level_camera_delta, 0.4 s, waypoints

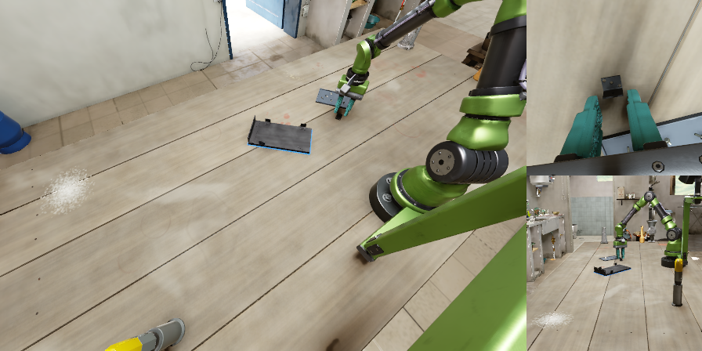R 312 504 609, -2 100 -3, -89 0 45, 30. Camera 531, 0 85 52, 100 0 0

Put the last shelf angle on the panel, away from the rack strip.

R499510499500500500510
